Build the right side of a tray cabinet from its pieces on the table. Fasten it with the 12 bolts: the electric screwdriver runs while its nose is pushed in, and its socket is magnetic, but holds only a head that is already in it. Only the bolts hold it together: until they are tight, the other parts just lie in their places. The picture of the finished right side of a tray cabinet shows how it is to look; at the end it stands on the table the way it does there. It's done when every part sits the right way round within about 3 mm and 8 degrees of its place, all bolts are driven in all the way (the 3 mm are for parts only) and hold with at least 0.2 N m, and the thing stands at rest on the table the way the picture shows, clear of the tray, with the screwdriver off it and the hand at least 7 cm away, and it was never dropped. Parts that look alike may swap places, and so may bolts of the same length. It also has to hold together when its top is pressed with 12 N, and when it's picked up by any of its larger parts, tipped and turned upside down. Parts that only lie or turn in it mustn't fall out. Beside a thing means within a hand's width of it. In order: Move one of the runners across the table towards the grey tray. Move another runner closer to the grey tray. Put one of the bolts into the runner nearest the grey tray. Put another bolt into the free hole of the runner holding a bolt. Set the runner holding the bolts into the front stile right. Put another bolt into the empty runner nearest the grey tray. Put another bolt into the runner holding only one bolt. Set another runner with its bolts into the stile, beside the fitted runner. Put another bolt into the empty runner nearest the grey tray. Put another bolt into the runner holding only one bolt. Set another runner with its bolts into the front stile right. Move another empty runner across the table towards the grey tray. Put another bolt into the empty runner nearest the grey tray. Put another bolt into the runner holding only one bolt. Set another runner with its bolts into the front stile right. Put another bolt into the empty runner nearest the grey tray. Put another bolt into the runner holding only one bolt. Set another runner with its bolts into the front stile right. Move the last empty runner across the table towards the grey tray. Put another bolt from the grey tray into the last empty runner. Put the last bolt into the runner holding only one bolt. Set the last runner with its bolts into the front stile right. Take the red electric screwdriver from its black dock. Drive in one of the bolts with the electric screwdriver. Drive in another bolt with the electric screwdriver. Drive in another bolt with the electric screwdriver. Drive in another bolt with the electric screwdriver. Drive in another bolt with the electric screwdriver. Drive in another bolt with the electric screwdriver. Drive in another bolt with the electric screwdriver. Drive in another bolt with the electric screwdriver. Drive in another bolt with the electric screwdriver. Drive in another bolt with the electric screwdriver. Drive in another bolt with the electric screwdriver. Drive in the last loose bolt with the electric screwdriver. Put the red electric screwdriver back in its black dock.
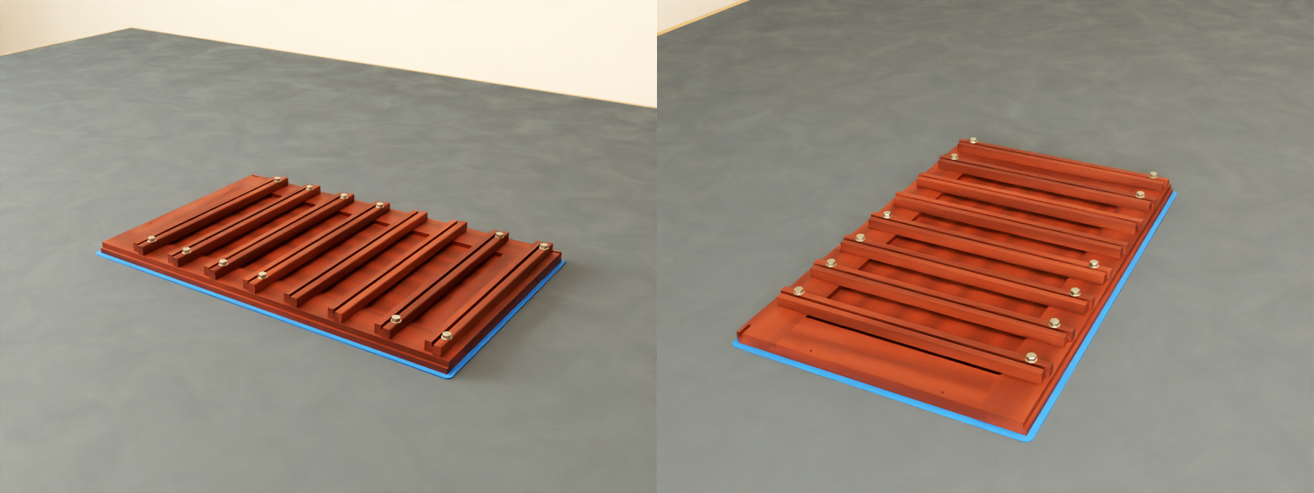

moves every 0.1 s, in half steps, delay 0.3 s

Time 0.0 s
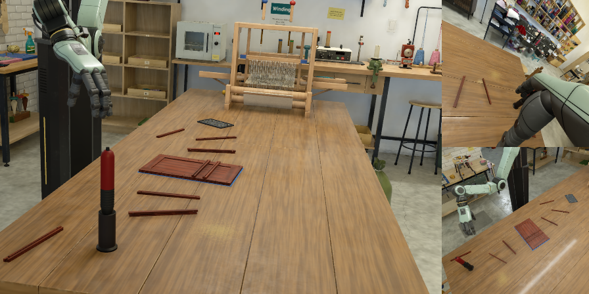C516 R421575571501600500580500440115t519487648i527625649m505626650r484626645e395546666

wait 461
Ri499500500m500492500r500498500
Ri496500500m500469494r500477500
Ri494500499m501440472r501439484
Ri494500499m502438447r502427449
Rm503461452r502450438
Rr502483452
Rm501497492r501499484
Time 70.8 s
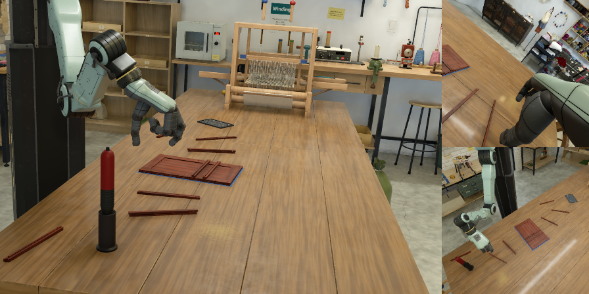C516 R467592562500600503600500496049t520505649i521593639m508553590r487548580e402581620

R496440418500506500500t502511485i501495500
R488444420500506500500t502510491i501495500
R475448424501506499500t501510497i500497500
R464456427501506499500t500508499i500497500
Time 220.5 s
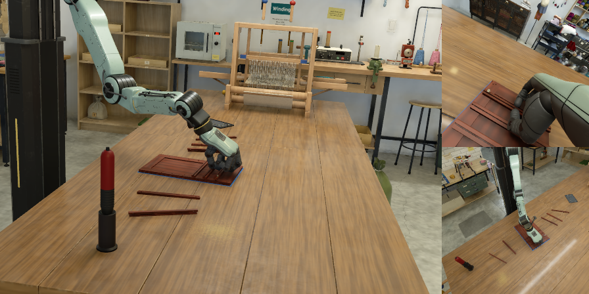C516 R512643656499598521597505478000t523543629i525570630m508554576r486552568e416587702

R500498500503498500500
R500500500
hold
hold
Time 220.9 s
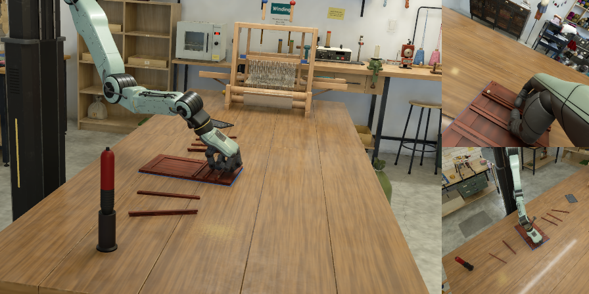C516 R512642656499597522597506479000t523544629i524570630m508554576r486552568e417587701

hold
hold
hold
hold
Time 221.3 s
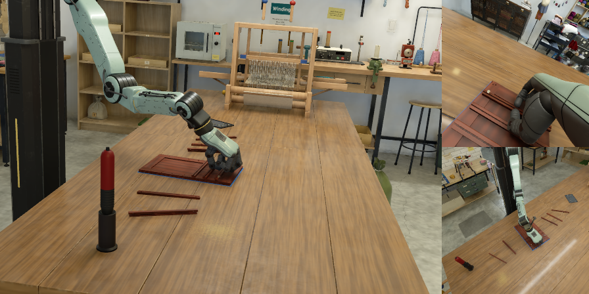C516 R512643655499597523598506479000t523544629i524570630m508554576r486552568e417586701

hold
hold
hold
hold
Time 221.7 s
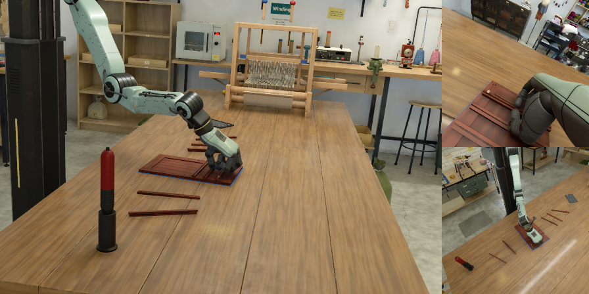C516 R512643655499597523598506479000t523544629i524570630m508554576r486552568e417586701

hold
hold
hold
R499496501501502499500
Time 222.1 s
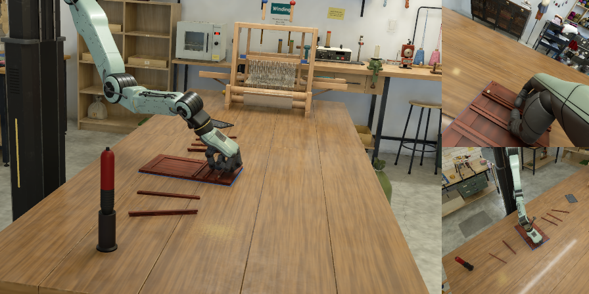C516 R512643655499597523598506479000t523544629i524570630m508554576r486552568e417586701

R499496501504504499500
R499498499503502500500
hold
hold
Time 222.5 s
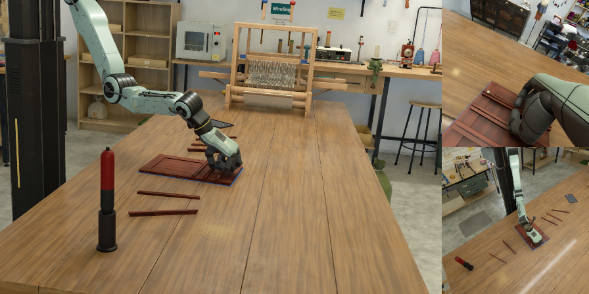C516 R512642656500597523597506478000t523544629i524570630m508554576r486552568e416587701

hold
hold
hold
hold
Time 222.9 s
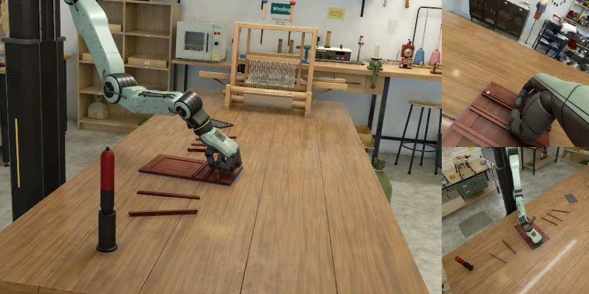C516 R512642655500597524597506477000t523544629i524570630m508554576r486552568e416587701

hold
hold
hold
hold
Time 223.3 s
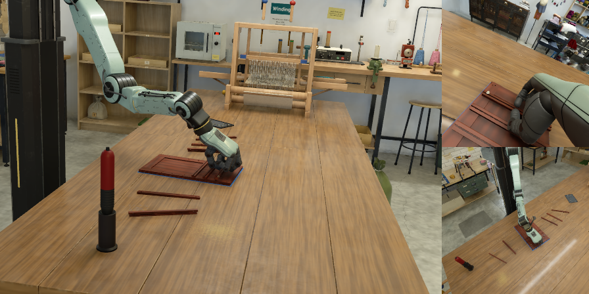C516 R512642655500597524597506477000t523544629i524570630m508554576r486552568e416587701

hold
hold
hold
hold
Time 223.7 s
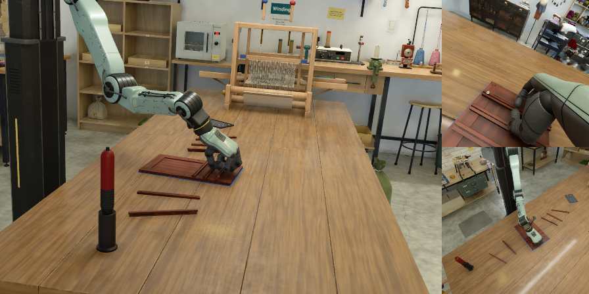C516 R512642655500597524597506477000t523544629i524570630m508554576r486552568e416587701

hold
R500500500500502500500
R500502500
hold
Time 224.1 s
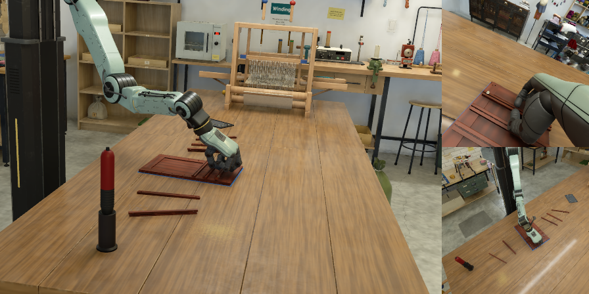C516 R512642655500597524597506477000t523544629i524570630m508554576r486552568e416587701

R501502501
hold
hold
Ri501494497
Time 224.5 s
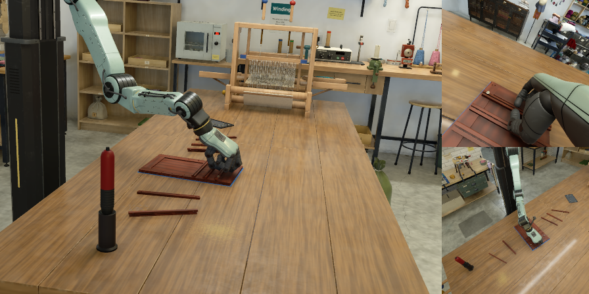C516 R512642655500597524597506477000t523544629i524570630m508554576r486552568e416587701

hold
Rt501504498i501496499
Rt500501500i500499500
Rt500499500i500501500
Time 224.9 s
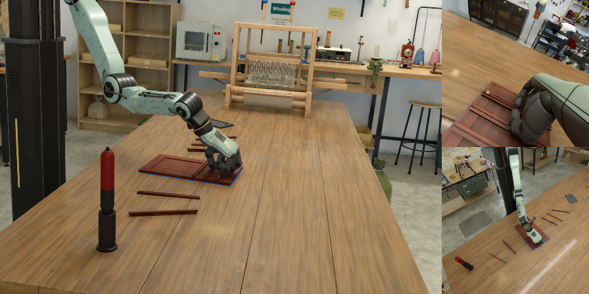C516 R512643655500597524597506477000t523544629i524570630m508554576r486552568e416587701

hold
Rt500498500i500502500
Rt500498500i500502500
Rt500498500m500499505r500498504
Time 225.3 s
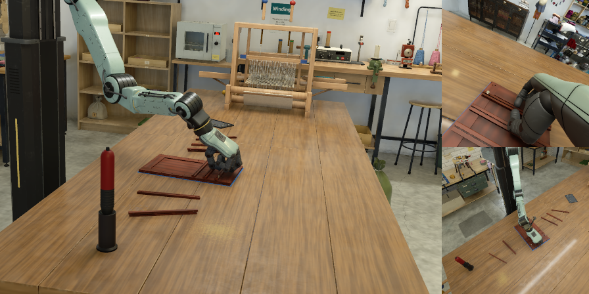C516 R512642655500597524597506477000t523543629i524570631m508554576r486552568e416587701

Rm500499507r501497507
Rm500500507r501497508
Rm500500507r500499507
Rm500500506r500500505
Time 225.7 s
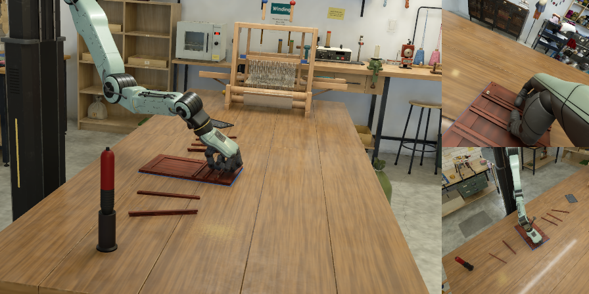C516 R512643655500597524597506477002t523541629i524572631m508553578r486551570e416587701

Rm500499505r500500503
hold
Rm500500502r500500501
hold
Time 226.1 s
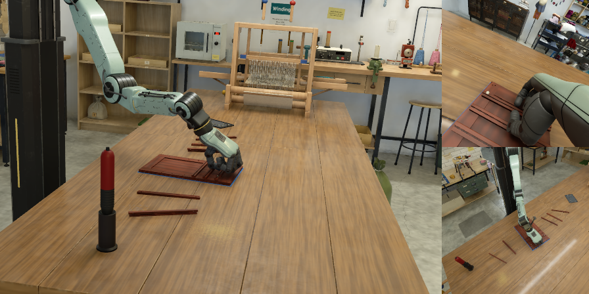C516 R512643655500597524597506477003t523541629i524572631m508553587r486549578e416587701

hold
hold
hold
hold
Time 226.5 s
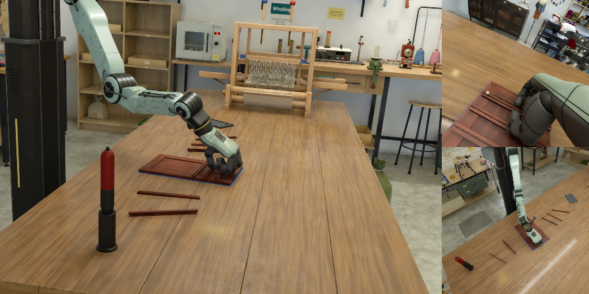C516 R512643655500597524597506477003t523541629i524572631m508553589r487549580e416587701

hold
hold
hold
hold
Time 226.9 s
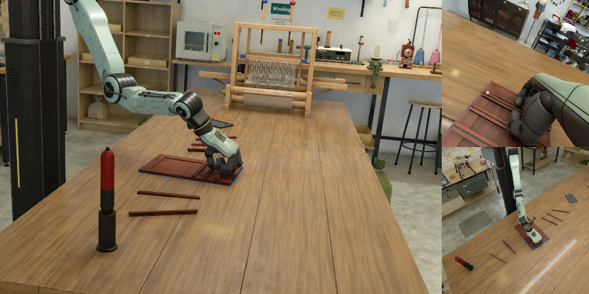C516 R512643655500597524597506477003t523541629i524572631m508553590r487549580e416587701

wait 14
R499496499
R499490499
R499490493
R498494486496500501500
R496498482493500504500
R496498484494498503500
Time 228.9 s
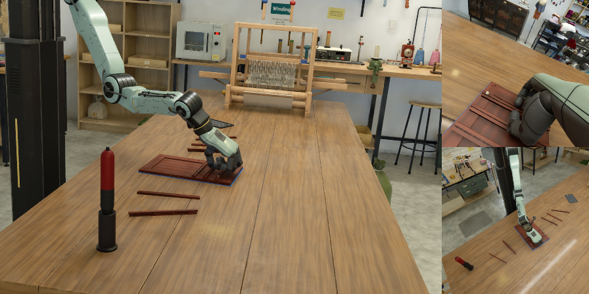C516 R512642655500597524597506477003t523541629i524572631m508553590r487549580e416587701

R497500489496498501500
hold
hold
hold
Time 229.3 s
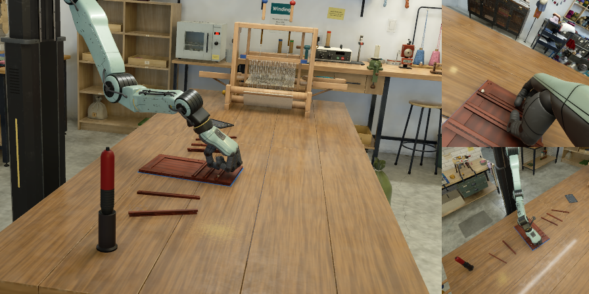C516 R511641651498598520597507477003t523541629i524572631m508553590r487549580e417586700

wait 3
R500506500
R500512500
R500510500
hold
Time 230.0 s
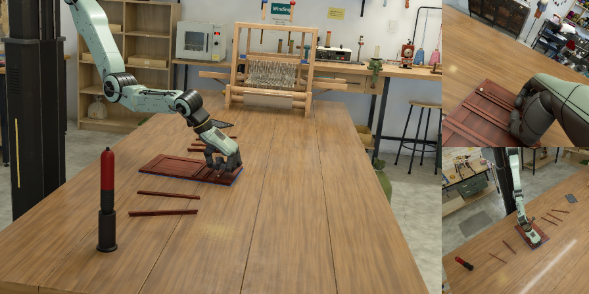C516 R511641651498598520597507477003t523541629i524572631m508553590r487549580e417586700

R500500500
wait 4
Rt500503499i500498499m500500498r500500499
Ri500497499m500499496r500500496
hold
Rm500500496r500500496
Rt500502499m500500496r500500497
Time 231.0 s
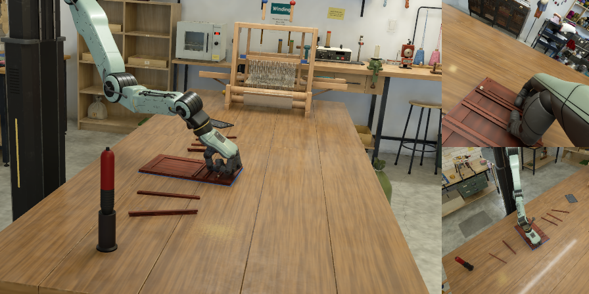C516 R511643651498598520597507477001t523542628i524571630m508553589r487549579e417586700

Ri500498499m500500496r500500497
Rm500500497r500501497
Rm500501498
hold
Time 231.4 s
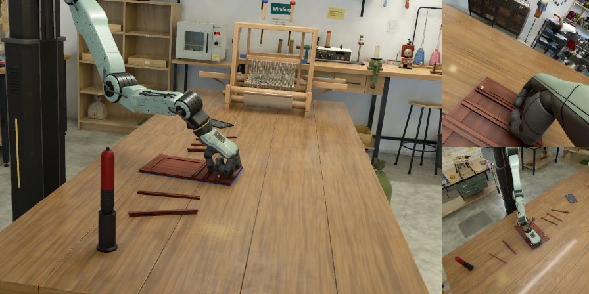C516 R511643651498598520597507477000t523543628i524570630m508552583r487549574e417586700

hold
R500498500m500500499
hold
hold
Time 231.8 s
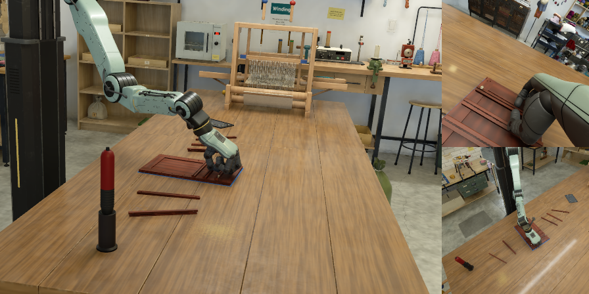C516 R511643651498598520597507477000t523543628i524570630m508553581r487550572e417586700

hold
hold
R500498500
hold
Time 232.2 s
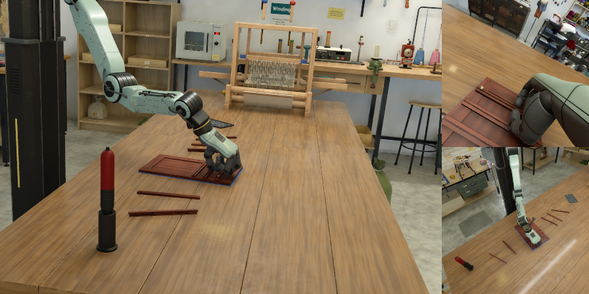C516 R511643651498598520597507477000t523543628i524570630m508553580r487550572e417586700

hold
hold
hold
hold
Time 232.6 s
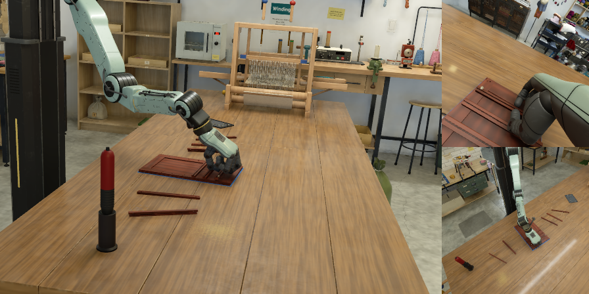C516 R511642651498598520597507477000t523543628i524570630m508553580r487550572e417586700

Rt500502500
hold
hold
hold
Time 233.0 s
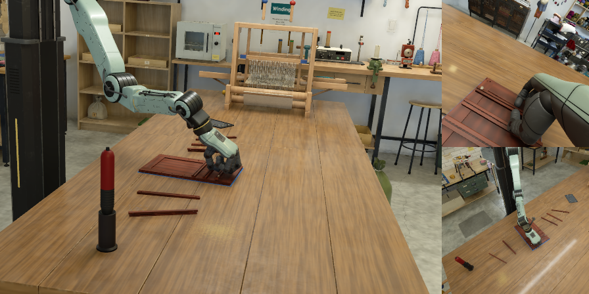C516 R511642651498598520597507477000t523543628i524570630m508553580r487550572e417586700

hold
hold
Rt500502499
hold
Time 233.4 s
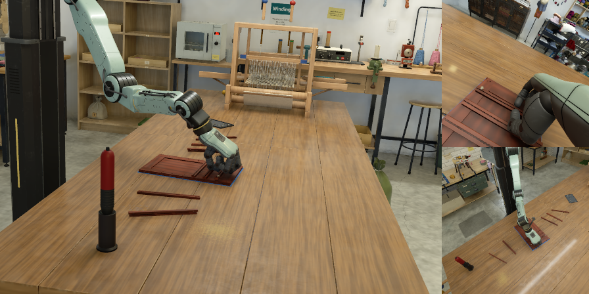C516 R511642651498598520597507477000t523543628i524570630m508553580r487550572e417586700

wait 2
R499500501500502500500
hold
R499500501500502500500
hold
